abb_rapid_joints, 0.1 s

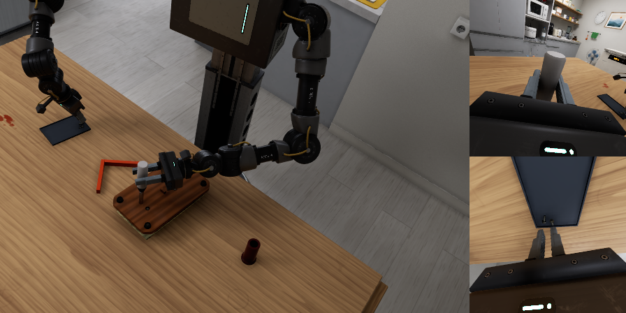R joints 60 53 -94 88 -69 4 138, 369 -376 45, -31 21 -93, -29 -95 -12, 13. L joints 25 23 -58 92 7 -3 32, 586 4 195, 71 -71 -4, -71 -71 -1, 30. Torso joints 835. Base. Camera 1307 457 1250, -66 -17 -73, -42 89 17
T_ROB_R: MoveAbsJ [59.6,52.8,-94.1,88.3,-69.1,3.6,138.3], vmax, fine, tool0;
T_ROB_R: g_MoveTo 12.9;
T_ROB_L: MoveAbsJ [24.5,22.6,-58.4,91.7,7.2,-3.5,32.4], vmax, fine, tool0;
T_ROB_L: g_MoveTo 30.4;
Set_torso [835.2];
Set_base [0.0,0.0,0.0];

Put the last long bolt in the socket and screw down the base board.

T_ROB_R: MoveAbsJ [59.1,50.8,-95.2,89.0,-70.9,-2.0,144.2], vmax, fine, tool0;
T_ROB_L: MoveAbsJ [24.5,22.5,-58.5,91.0,7.1,-3.3,32.4], vmax, fine, tool0;
T_ROB_L: g_MoveTo 0.0;
